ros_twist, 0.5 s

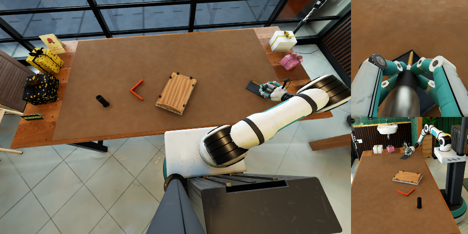R 485 -510 60, 83 30 -47, -23 -58 -78, 20, tips 0 -22 143, 16 -6 141, 10 12 140, -10 13 141, -18 -7 143. Base. Camera -1 177 837, 38 -4 -92, -10 -100 0

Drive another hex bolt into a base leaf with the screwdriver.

twist: {linear: {x: 0.013, y: 0.000, z: -0.008}, angular: {x: 0.00, y: 0.00, z: 0.00}}
gripper: {position: 0.005}
thumb: {thumb_x: 0.000, thumb_y: 0.000, thumb_z: 0.000}
index: {index_x: 0.000, index_y: 0.000, index_z: 0.000}
middle: {middle_x: 0.000, middle_y: 0.000, middle_z: 0.000}
ring: {ring_x: 0.000, ring_y: 0.000, ring_z: 0.000}
little: {little_x: 0.000, little_y: 0.000, little_z: 0.000}
cmd_vel: {linear: {x: 0.000, y: 0.000}, angular: {z: 0.000}}
